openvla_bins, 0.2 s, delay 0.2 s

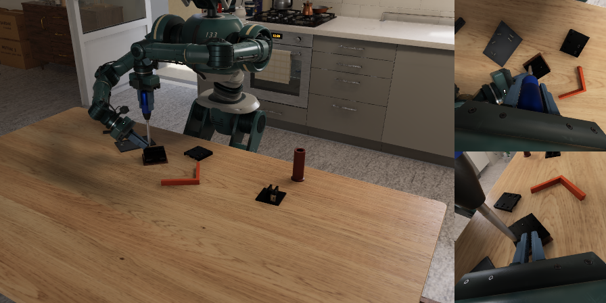R -316 -26 1677, 78 61 16, -17 45 -88, 8. L -299 -168 1640, 0 89 45, 82 26 -51, 35. Base. Camera 1551, 0 -89 -45

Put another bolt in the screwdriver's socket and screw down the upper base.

128 131 129 128 128 128 20 128 130 129 128 129 126 0 128 128 128
